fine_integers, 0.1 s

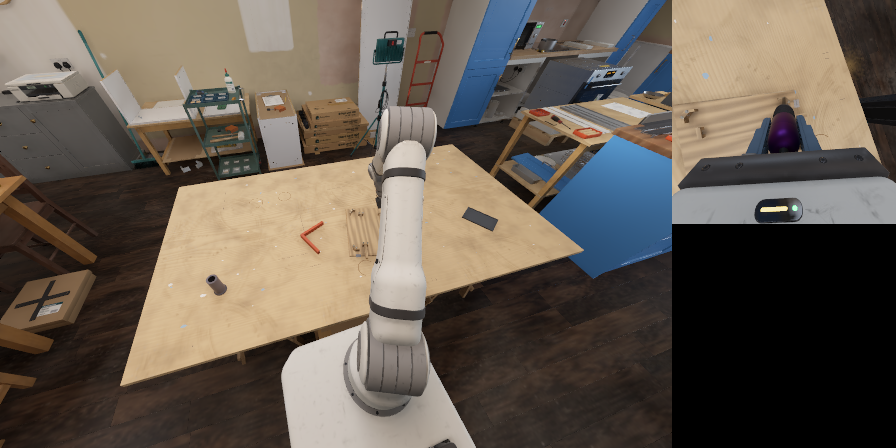R 516 -294 160, -31 -26 -91, -91 35 21, 35. Base. Head -19 48. Camera -1 125 824, 63 -21 -74, -32 -95 0
51576,-29405,16036,15862,-22111,424,3504,0,0,0,-3237,8364

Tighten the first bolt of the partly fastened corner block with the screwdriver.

51595,-29404,16921,15862,-22115,435,28,3,0,5,-3208,8364
